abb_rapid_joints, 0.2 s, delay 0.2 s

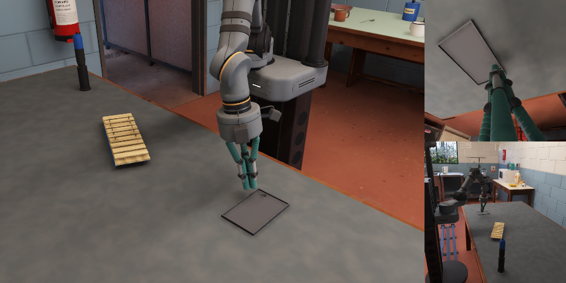R joints -36 3 35 115 14 36 -11, 450 331 48, -9 18 -98, 25 -95 -20, 5. Torso joints 688. Base. Camera 1083 824 612, -62 -61 -49, -71 71 1
MoveAbsJ [-36.0,3.4,35.1,114.7,14.0,35.6,-11.4], vmax, fine, tool0;
g_MoveTo 4.6;
Set_torso [688.2];
Set_base [0.0,0.0,0.0];

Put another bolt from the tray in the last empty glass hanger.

MoveAbsJ [-21.8,-2.3,41.4,100.3,6.0,62.1,-53.4], vmax, fine, tool0;
g_MoveTo 0.2;
